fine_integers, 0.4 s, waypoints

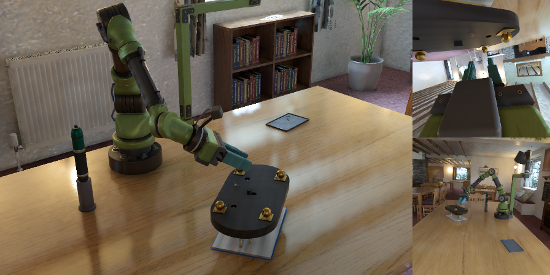R 451 70 167, 37 77 -52, -90 44 1, 30. Camera 1268 -612 718, -74 52 -42, 58 81 -2
45064,7008,16745,-11481,18643,6603,3000

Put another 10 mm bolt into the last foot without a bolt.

44254,4707,13112,-8973,17088,6543,3000
